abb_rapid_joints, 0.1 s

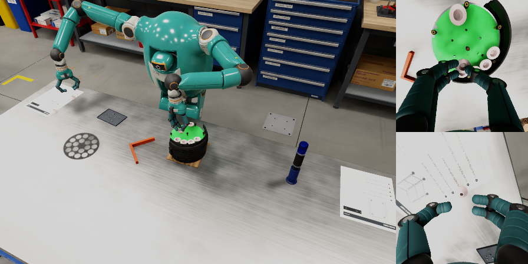R joints 9 109 -32 99 106 -50 -148, 316 -574 60, 1 0 -100, -87 50 -1, 33, tips 0 -26 129, 12 25 130, -12 25 130. L joints 79 68 -57 109 -96 97 135, 464 258 167, 2 9 -100, 21 97 9, 10, tips 0 14 146, 12 -14 147, -12 -12 147. Torso joints 457. Base. Camera 1307 725 1007, -68 -30 -67, -40 91 -1
T_ROB_R: MoveAbsJ [9.3,109.1,-32.3,99.2,106.3,-50.3,-148.3], vmax, fine, tool0;
T_ROB_R: g_MoveTo 33.4;
T_ROB_R: Set_thumb [0.0,-25.9,129.2];
T_ROB_R: Set_index [11.5,24.5,130.1];
T_ROB_R: Set_middle [-11.5,24.6,130.5];
T_ROB_L: MoveAbsJ [78.6,68.2,-56.9,108.7,-95.7,96.6,135.1], vmax, fine, tool0;
T_ROB_L: g_MoveTo 9.8;
T_ROB_L: Set_thumb [0.0,13.7,146.0];
T_ROB_L: Set_index [11.5,-14.0,146.8];
T_ROB_L: Set_middle [-11.5,-12.3,147.1];
Set_torso [456.8];
Set_base [0.0,0.0,0.0];

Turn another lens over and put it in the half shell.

T_ROB_R: MoveAbsJ [9.3,109.1,-32.3,99.2,106.3,-50.4,-148.3], vmax, fine, tool0;
T_ROB_R: g_MoveTo 33.5;
T_ROB_R: Set_thumb [0.0,-26.0,129.2];
T_ROB_R: Set_index [11.5,24.6,130.0];
T_ROB_R: Set_middle [-11.5,24.7,130.4];
T_ROB_L: MoveAbsJ [77.0,67.9,-57.0,107.8,-96.0,94.7,134.1], vmax, fine, tool0;
T_ROB_L: g_MoveTo 0.0;
T_ROB_L: Set_thumb [0.0,7.4,143.3];
T_ROB_L: Set_index [11.5,-9.1,145.1];
T_ROB_L: Set_middle [-11.5,-7.1,144.9];
Set_base [0.1,0.2,0.0];
